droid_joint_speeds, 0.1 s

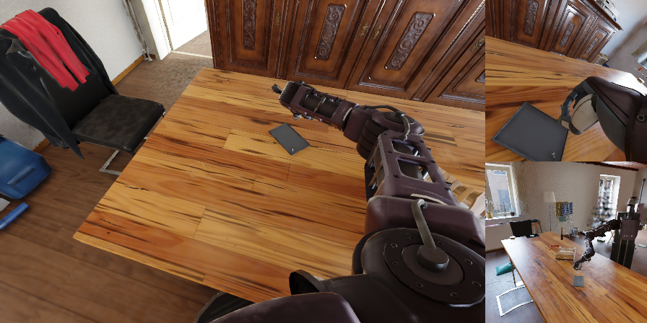R joints 62 53 -74 68 33 -76 111, 573 -460 111, 22 -4 -98, 12 -99 7, 0, tips 15 34 90, 16 45 91, 5 37 57, -8 35 51, -18 34 45. Torso joints 678. Base. Head -24 53. Camera 119 -33 631, 55 -24 -80, -41 -91 0

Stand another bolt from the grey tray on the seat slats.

[0.13, 0.02, -0.23, 0.01, 0.10, 0.05, 0.08, 1.00, 0.000, 0.000, 0.000, 0.000, 0.000, 0.000, 0.000, 0.000, 0.000, 0.000, 0.000, 0.000, 0.000, 0.000, 0.000, -0.002, 0.000, 0.000, 0.00, 0.00, 0.00]
